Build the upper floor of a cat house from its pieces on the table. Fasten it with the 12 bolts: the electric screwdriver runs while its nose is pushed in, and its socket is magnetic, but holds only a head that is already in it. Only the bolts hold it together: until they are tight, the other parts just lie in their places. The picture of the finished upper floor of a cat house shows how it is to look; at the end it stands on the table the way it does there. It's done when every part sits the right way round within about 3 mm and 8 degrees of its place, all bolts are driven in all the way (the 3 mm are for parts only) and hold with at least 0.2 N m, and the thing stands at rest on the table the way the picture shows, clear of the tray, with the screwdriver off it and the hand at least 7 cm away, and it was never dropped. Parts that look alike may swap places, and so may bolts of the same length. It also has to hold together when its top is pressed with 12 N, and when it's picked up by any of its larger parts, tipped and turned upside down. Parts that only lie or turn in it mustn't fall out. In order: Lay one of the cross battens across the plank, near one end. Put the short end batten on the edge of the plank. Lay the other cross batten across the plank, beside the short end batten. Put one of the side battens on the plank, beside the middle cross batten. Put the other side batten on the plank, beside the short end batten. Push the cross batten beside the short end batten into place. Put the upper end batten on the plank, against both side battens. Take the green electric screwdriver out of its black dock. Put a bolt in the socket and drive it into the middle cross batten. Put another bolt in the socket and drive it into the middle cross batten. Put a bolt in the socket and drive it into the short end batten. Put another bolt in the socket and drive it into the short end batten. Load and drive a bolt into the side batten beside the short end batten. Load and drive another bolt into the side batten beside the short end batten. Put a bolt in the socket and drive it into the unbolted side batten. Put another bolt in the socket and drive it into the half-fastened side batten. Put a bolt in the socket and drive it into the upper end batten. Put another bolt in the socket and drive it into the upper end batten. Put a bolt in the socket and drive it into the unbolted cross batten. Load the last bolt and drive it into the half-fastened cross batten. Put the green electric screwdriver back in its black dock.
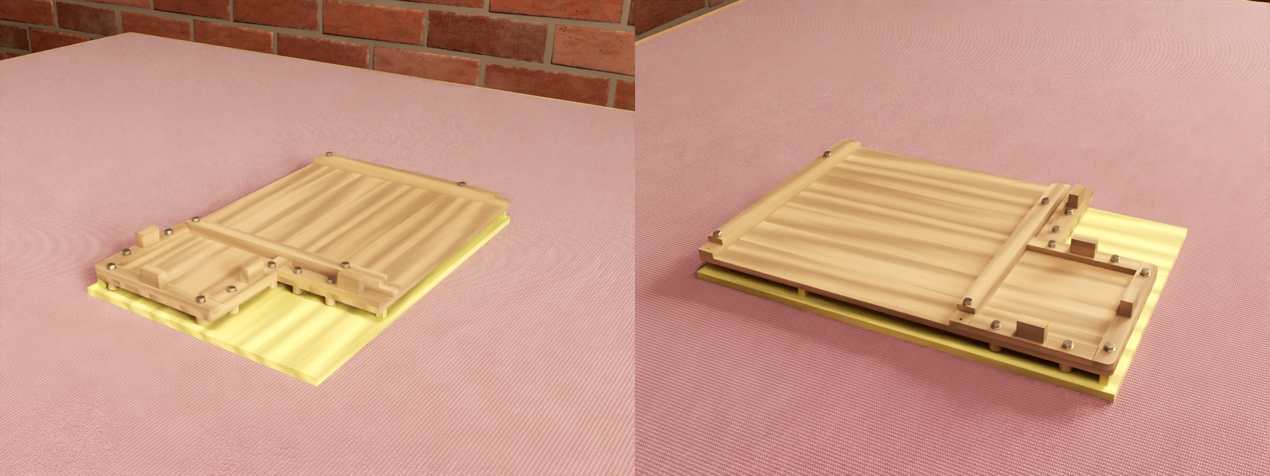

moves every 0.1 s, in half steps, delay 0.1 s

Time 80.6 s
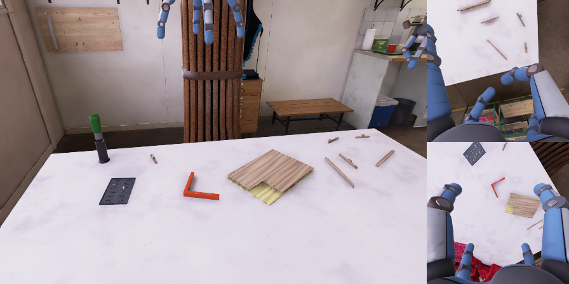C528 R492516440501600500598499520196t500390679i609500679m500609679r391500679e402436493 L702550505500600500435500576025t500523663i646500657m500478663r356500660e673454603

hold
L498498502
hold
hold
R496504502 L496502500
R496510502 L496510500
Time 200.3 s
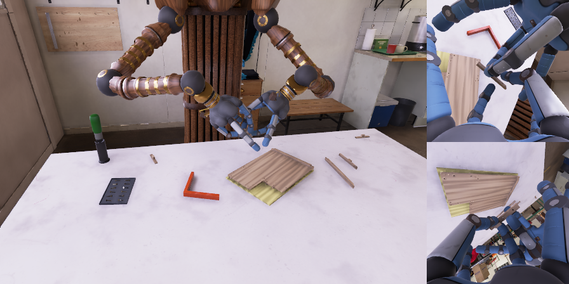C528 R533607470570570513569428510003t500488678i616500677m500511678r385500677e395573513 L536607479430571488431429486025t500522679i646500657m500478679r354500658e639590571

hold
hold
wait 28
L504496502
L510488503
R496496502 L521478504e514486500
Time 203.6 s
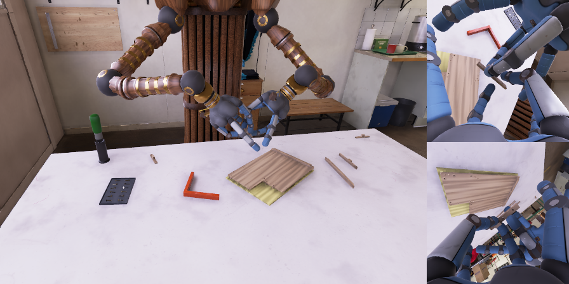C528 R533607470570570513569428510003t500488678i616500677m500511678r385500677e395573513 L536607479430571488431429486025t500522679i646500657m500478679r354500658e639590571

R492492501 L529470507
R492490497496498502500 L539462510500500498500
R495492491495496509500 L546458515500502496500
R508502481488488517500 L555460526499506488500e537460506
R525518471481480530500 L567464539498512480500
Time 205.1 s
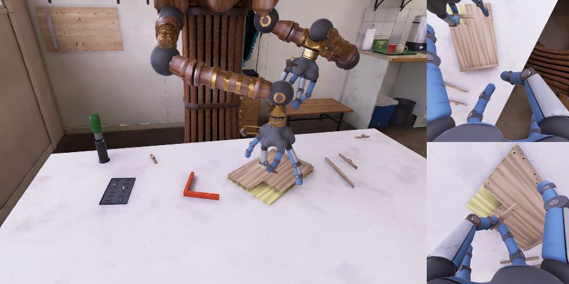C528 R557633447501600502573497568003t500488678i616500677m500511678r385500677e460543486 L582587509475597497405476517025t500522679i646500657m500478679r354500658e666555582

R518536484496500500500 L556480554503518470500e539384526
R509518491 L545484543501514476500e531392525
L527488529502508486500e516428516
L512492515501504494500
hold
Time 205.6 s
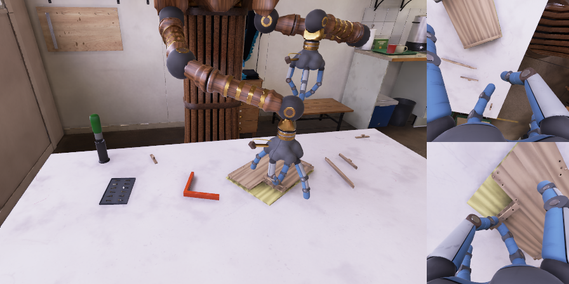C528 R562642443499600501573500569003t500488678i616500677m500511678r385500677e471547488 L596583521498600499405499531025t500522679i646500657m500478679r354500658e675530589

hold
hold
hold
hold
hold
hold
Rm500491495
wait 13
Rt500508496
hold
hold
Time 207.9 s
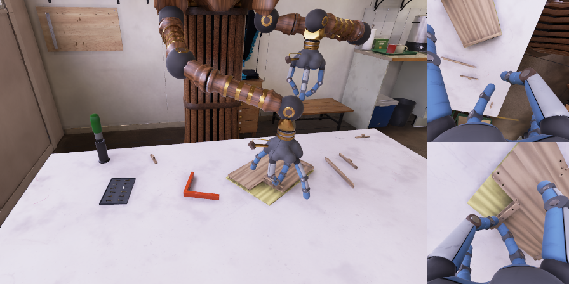C528 R562642443500600500573500569003t500489678i616500677m500511678r385500677e470547488 L598583522499600499405500532025t500522679i646500657m500478679r354500658e675529590

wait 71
R500502500
R502508500502498500500
R500512500
R500514498
R500510500
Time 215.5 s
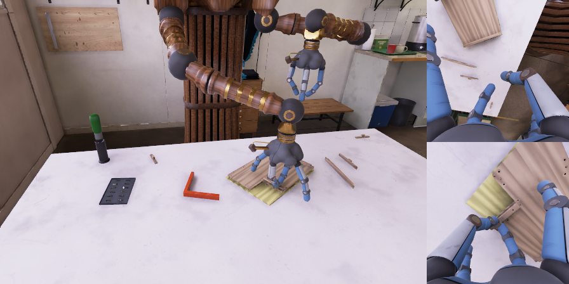C528 R562645442500600501572499569003t500489678i616500677m500511678r385500677e472548489 L598583522499600499405500532025t500522679i646500657m500478679r354500658e675529590

R498506502
R496502502
R496500502
R496502502
R498506502
R498506502
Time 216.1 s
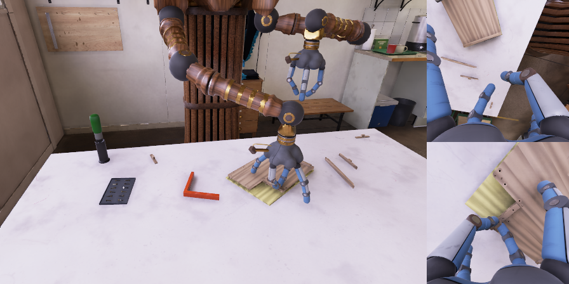C528 R562646442500600501572499569003t500489678i616500677m500511678r385500677e473549489 L598583522499600499405500532025t500522679i646500657m500478679r354500658e675529590

R498506504m499490495
R498508504
hold
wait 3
R498508502
hold
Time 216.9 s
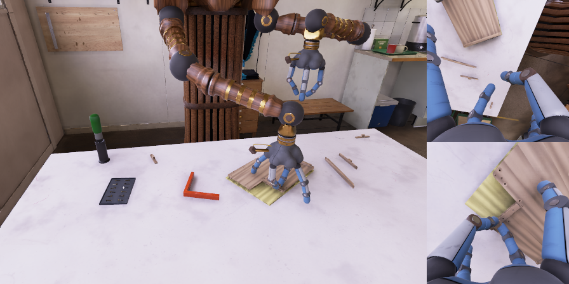C528 R562646442500600501572500569003t500489678i616500677m500511678r385500677e473549490 L598583522499600499405500532025t500522679i646500657m500478679r354500658e675529590

R498508504t500506496
Rm499490494
hold
hold
hold
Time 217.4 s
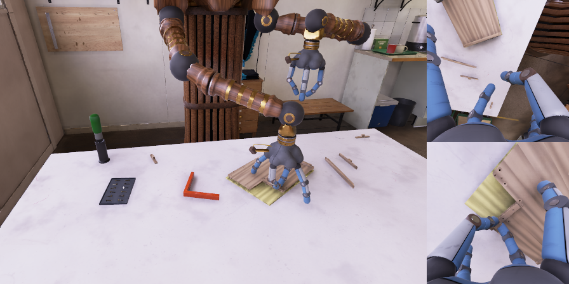C528 R562646442500600501572500569003t500489677i616500677m500511678r385500677e474549490 L598583522499600499405500532025t500522679i646500657m500478679r354500658e675529590

hold
hold
hold
hold
hold
hold
hold
hold
hold
hold
hold
hold
Rt500506497
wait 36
Rm499490494
hold
hold
hold
hold
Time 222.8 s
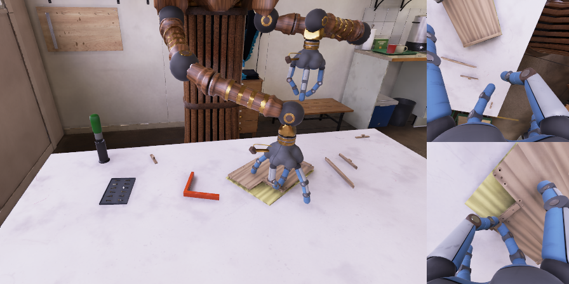C528 R562647442500600501572500569003t500489677i616500677m500511678r385500677e473549490 L598583522499600499405500532025t500522679i646500657m500478679r354500658e675529590

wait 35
R496506504
R495504507
R495506507
hold
R496506504
R494506505m500490495
hold
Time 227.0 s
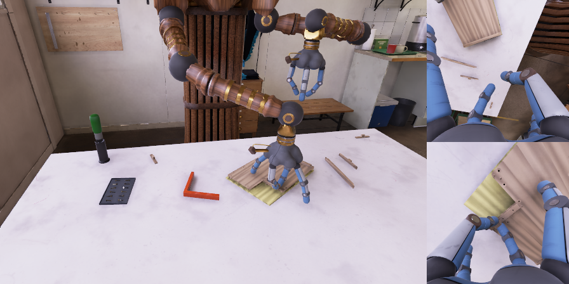C528 R562647442500600501572499569003t500488678i616500677m499511677r385500677e473550490 L598583522499600499405500532025t500522679i646500657m500478679r354500658e675529590

R494506503
R496506502
hold
R496506502
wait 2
R496506502500498500500
hold
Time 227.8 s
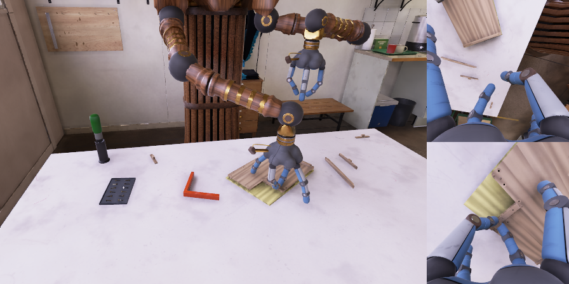C528 R562647442500600501572499569003t500488678i616500677m499511678r385500677e473550490 L598583522499600499405500532025t500522679i646500657m500478679r354500658e675529590

Rm500491495
hold
hold
hold
hold
hold
Rm501491495
Rt500507496
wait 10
Rm501491496
hold
hold
hold
hold
Rt500508496
hold
hold
hold
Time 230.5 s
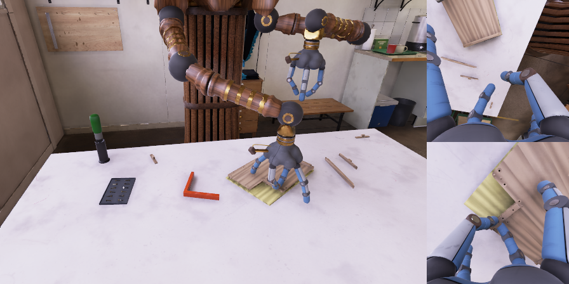C528 R562647442500600501572499570003t500488678i616500677m500511678r385500677e472550490 L598583522499600499405500532025t500522679i646500657m500478679r354500658e675529590

hold
hold
hold
hold
hold
hold
hold
hold
hold
hold
hold
hold
Rm502492496
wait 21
Rm502493496
hold
hold
hold
hold
hold
hold
hold
Rt500508495
hold
hold
hold
hold
hold
hold
hold
hold
hold
hold
hold
hold
hold
hold
hold
hold
hold
hold
hold
Rt500506497m502495498
Rt500502499m501498499
Rt500499500m500501500
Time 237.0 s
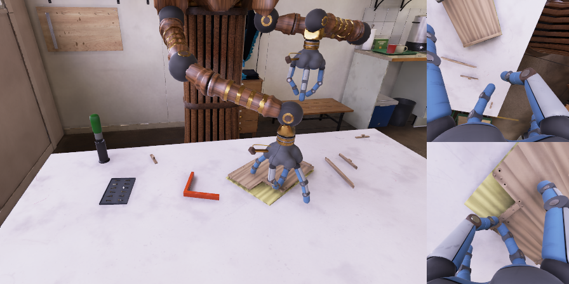C528 R562647442500600501572499570003t500488678i616500677m500511678r385500677e472550490 L598583522499600499405500532025t500522679i646500657m500478679r354500658e675529590

R496504504t500499500m500502500
R496502504t500498499m500503500
R498498504t500498499
R498494504t500494500i506500497m501508501r494500497
R498492502t500491501i518500491m501512502r482500491
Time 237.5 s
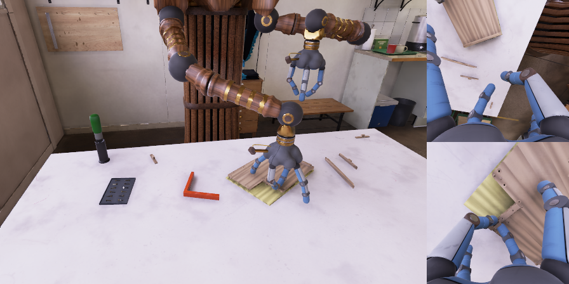C528 R562647442500600501572499570007t500486678i616500677m499512677r385500677e472550489 L598583522499600499405500532025t500522679i646500657m500478679r354500658e675529590

R496492500t500494501i520500488m500509501r480500488
Ri518500488m500505501r482500488
Ri513500490r486500490
R498498502i509500493r490500493
Ri506500495r494500495
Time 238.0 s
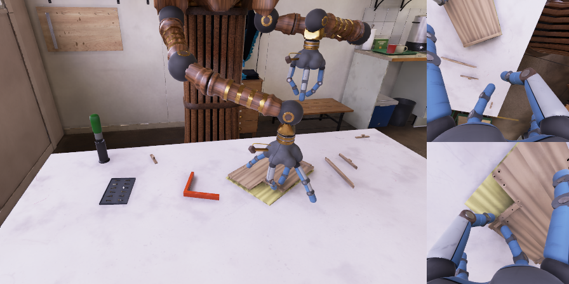C528 R562646442500600501571499570026t500478679i637500664m500523679r363500664e472549489 L598583522499600499405500532025t500522679i646500657m500478679r354500658e675529590

hold
Rr498500498
R498498502i501500499
Rr496500496
hold
hold
Rr496500496
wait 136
Lt500506502m500494502
Lt500529508m500472508
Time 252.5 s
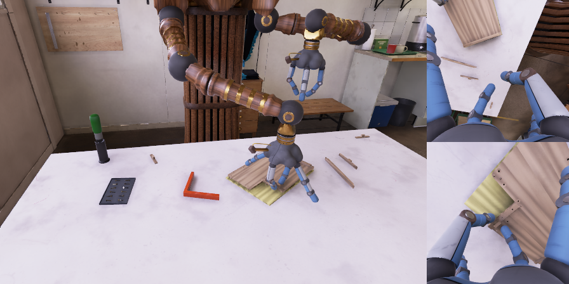C528 R562646443500600501571499570026t500478679i646500657m500523679r357500660e472549489 L598583522499600499405500532025t500522679i646500657m500478679r354500658e675529590

Lt500552509m500441507
Lt500565501m500427499
Lt500552494m500440492
Lt500535491
Lt500517494m500486495
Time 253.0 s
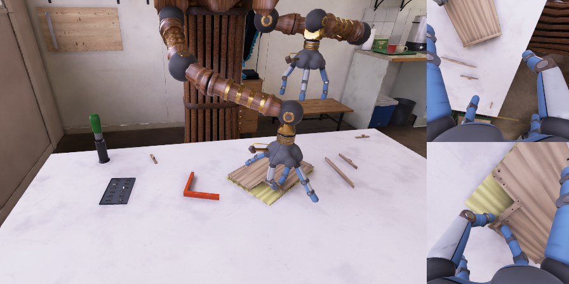C528 R562646443500600501571499570026t500478679i646500657m500523679r357500660e472549489 L598583522499600499405500532169t500593685i646500657m500404684r354500658e675529590

hold
hold
hold
hold
hold
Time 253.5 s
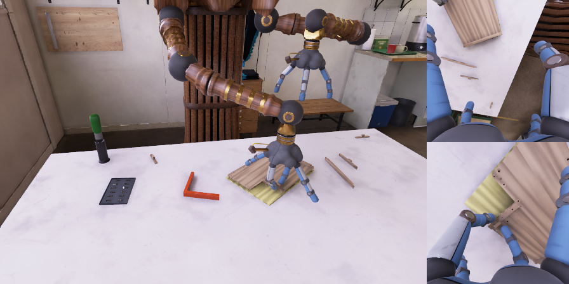C528 R562646443500600501571499570026t500478679i646500657m500523679r357500660e472549489 L598583522499600499405500532195t500610679i646500657m500390679r354500658e675529590

R498496502 L498500502t500495500m500503500
R498490502 L504508498500498498500t500490500m500509500
R498482502 L511520491500494498500t500487500m500512500e500506500
R498472500e506482495 L520536480500488500500t500490500m500511500
R498462500 L531548470500482500500t500493500m500511500
R498466498 L538560466500478500500t500496500m500511500
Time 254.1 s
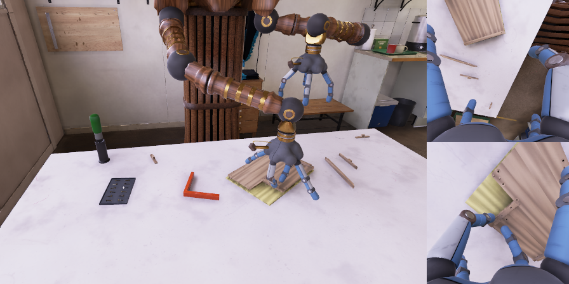C528 R562643443500600501571499570026t500478679i646500657m500523679r357500660e471547488 L601588520500600500404500527174t500596679i646500657m500403679r354500658e675531591

R496480502 L542570461500476500500t500495500m500511500
R496488502 L543572457498474498500t500494500m500511500
L543574455498474498500t500492500m500512500e492536497
L545574455498476498500t500492500m500512500
L547572454498476498500t500492500m500512500
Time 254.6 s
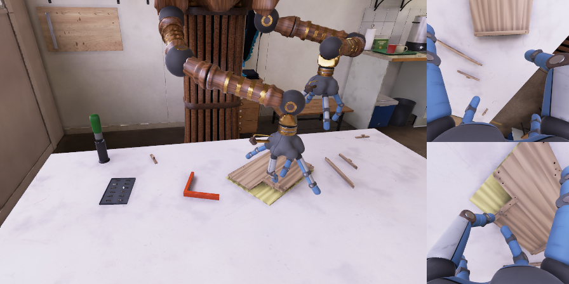C528 R562637443500600501571499570026t500478679i646500657m500523679r357500660e470544487 L613608508499600501400499504147t500587679i646500657m500420679r354500658e673542592

L543572455498478498500t500492500m500512500
L538576458498484498500t500492500m500512500e486536483
L534582464498490498500t500492500m500512500
L535586470t500492500m500512500e483538488
L527582473496498498500t500489500m500512500
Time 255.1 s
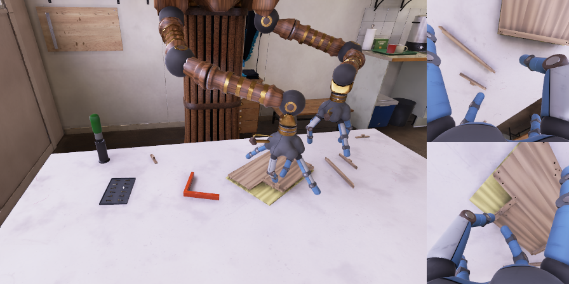C528 R562638442500600501571499570026t500478679i646500657m500523679r357500660e470545487 L625630496499600501401500487116t500574679i646500657m500438679r354500658e669553589

L519570476t500488500m500512500
L512550483t500488500m500513495e488520483
L507528487t500488500m500513490
L501510494t500488500m500511488
Lt500488497m500511489
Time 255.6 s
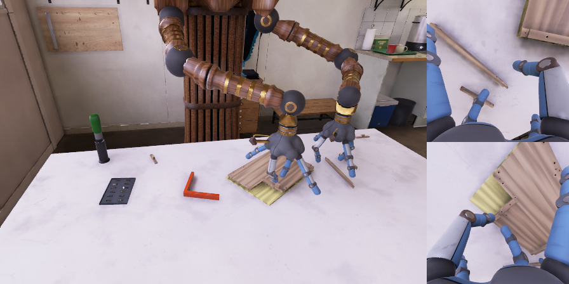C528 R562638442500600501571499570026t500478679i646500657m500523679r357500660e470544487 L631647490500600501401500486082t500558679i646500657m500456676r354500658e666559586

Lt500488491m500511493
L498498502t500489489m500510496
Lt500488488m500507499
Lt500488493m500505500
Lt500491496
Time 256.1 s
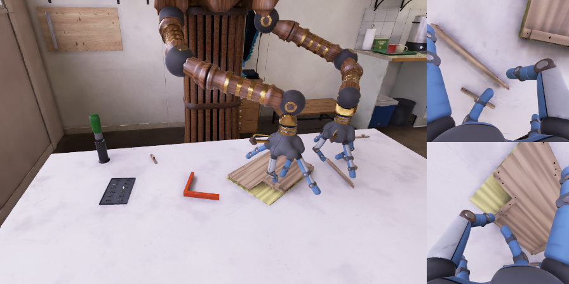C528 R562637442500600501571499570026t500478679i646500657m500523679r357500660e470544487 L631648489500600500401500486042t500536667i646500657m500474663r354500658e666560587

Lt500495499m500502500
Lt500496499
Lt500496500
Lt500503499m500502499
Lt500502498i497500503m500505497r502500502
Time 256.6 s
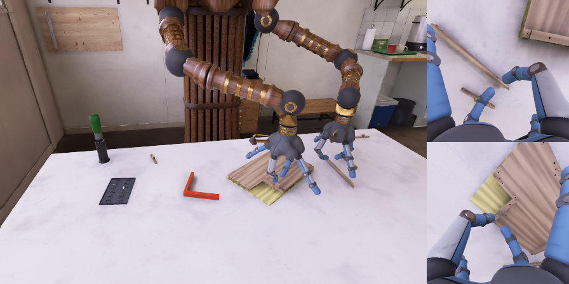C528 R562637443500600501571499570026t500478679i646500657m500523679r357500660e470544487 L631648489500600500401500486028t500525663i646500657m500477663r354500658e666560587

Lt500498500i500500501m499500500r499500500
Lm500499501
Li501500499
hold
Lm500499500
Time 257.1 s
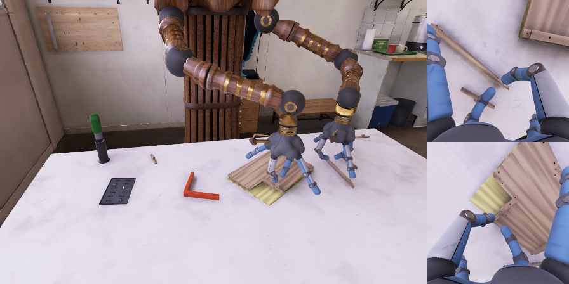C528 R562637442500600501571499570026t500478679i646500657m500523679r357500660e470544487 L631648489500600500401500486026t500523663i645500659m500478663r354500658e666560587

hold
Li503500497
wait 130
L498498504
L501498506
L501498506
L500498504
hold
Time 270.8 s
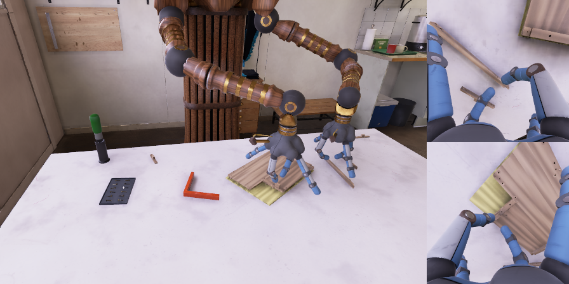C528 R562637442500600501571499570026t500478679i646500657m500523679r357500660e470544487 L631648490500600500401500486026t500523663i644500660m500477663r355500659e666560587

hold
hold
L498498502
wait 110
L498496500
L498496502
hold
L496498502
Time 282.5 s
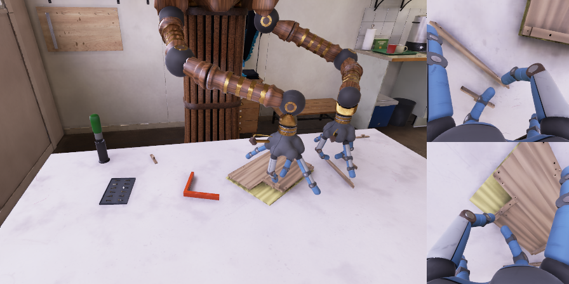C528 R562637442500600501571499570026t500478679i646500657m500523679r357500660e470544487 L632648490500600500401500486026t500523663i644500660m500477663r355500659e666560588

hold
hold
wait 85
L498502502
L498508504
L500514504
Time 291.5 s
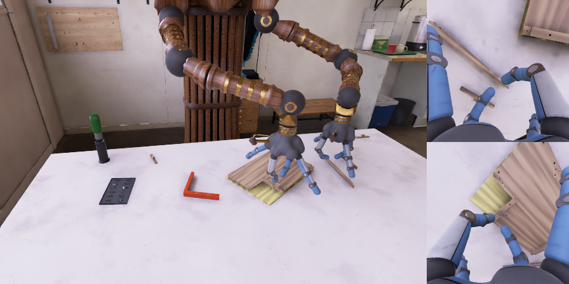C528 R562637442500600501571499570026t500478679i646500657m500523679r357500660e470544487 L631648490500600500401500486026t500523663i644500660m500477663r355500659e666560588

L500518502
L498520500
L498518500
L498514502
L498512502i502500498
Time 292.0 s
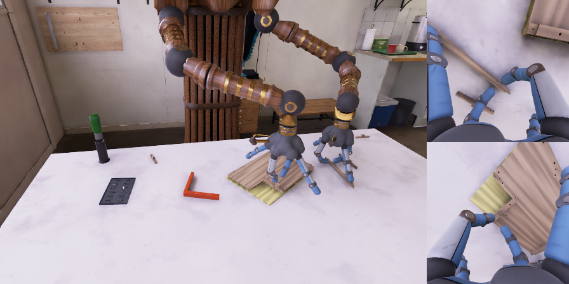C528 R562637442500600501571499570026t500478679i646500657m500523679r357500660e470544487 L632654490500600500401500486026t500523663i644500660m500477663r355500659e665563588

L500510502i502500498
L500508502i502500498
L500506502i504500496
L500504502506500499500i502499498
Li502499498
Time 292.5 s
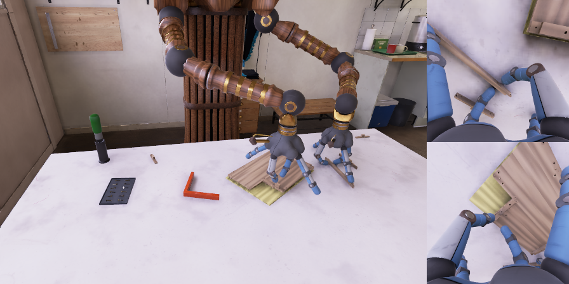C528 R562637443500600501571499570026t500478679i646500657m500523679r357500660e470545488 L632655490500600497401500486026t500523663i647500657m500477663r355500659e665564589

Li501499498
Lt500497500i498500501m500503500r499500499
Lt500495500i498500502m500505500
L498502502t500495500m500505500
Lt500495500m500505500
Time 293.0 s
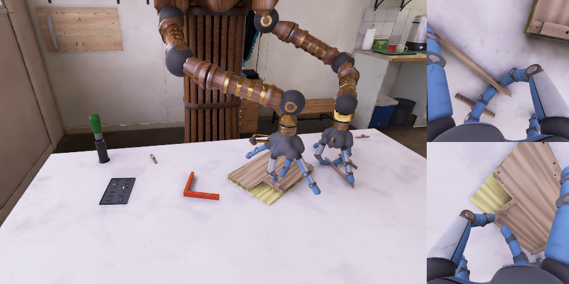C528 R562637443500600501571499570026t500478679i646500657m500523679r357500660e470544487 L632655490501600498401500486021t500520663i647500656m500479663r355500659e665564589

Lt500495500m500505500
Lt500495500m500505500
Lt500495500m500505500
Lt500495500m500505500
Lt500498499i498500502m500503498
